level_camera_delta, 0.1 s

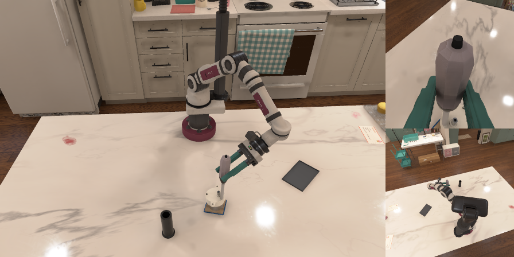R 84 751 657, -80 51 -32, -38 0 93, 32. Camera 964, -1 64 77, 100 2 0

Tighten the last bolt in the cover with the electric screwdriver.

R501503501501500500469
